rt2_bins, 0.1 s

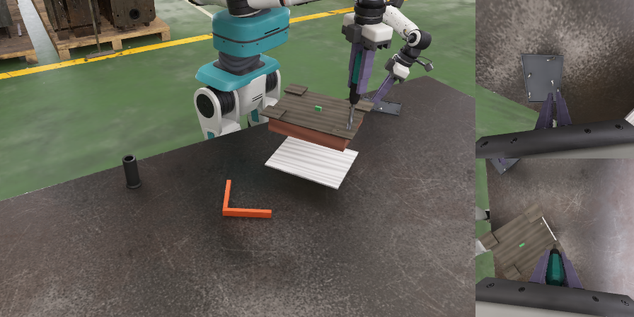R 599 -218 322, 1 2 -100, 91 -42 0, 27. L 452 254 44, -32 -19 -93, 51 -86 0, 8. Base. Camera 1045 -1125 802, -56 58 -59, 72 69 0

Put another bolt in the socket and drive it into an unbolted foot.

0 128 128 128 128 128 128 255 128 128 128 128 128 128 237 128 128 128
